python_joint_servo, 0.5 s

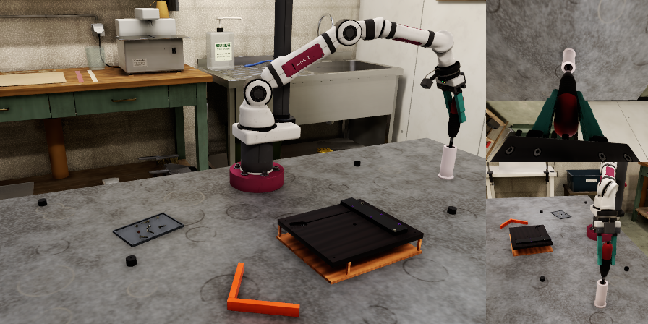R joints -70 51 51 -13 66 -32, 198 590 200, 6 37 -93, -99 15 -1, 34. Camera 1182 -538 537, -87 36 -34, 38 92 0
arm.servo_j([-1.218, 0.893, 0.892, -0.225, 1.147, -0.556])
arm.gripper.move(0.034)

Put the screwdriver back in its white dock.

arm.servo_j([-1.217, 0.903, 0.942, -0.199, 1.076, -0.540])
arm.gripper.move(0.000)
